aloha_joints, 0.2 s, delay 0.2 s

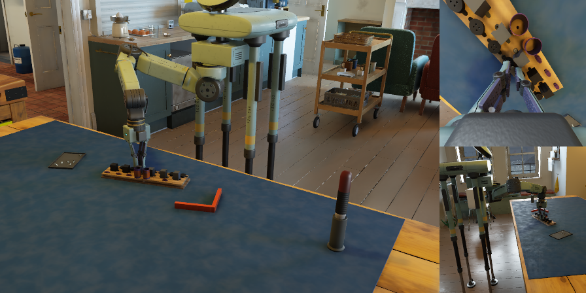R joints 68 109 -96 122 -76 74 163, 636 -42 47, 1 2 -100, 93 -36 0, 8. Torso joints 604. Base. Camera 1718 994 707, -79 -49 -37, -54 84 2
[1.179, 1.896, -1.669, 2.130, -1.333, 1.292, 2.844, 0.07, 0.604, 0.000, 0.000, 0.000]

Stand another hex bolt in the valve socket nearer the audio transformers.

[1.185, 1.909, -1.646, 2.128, -1.309, 1.305, 2.837, 0.08, 0.604, 0.000, 0.000, 0.000]
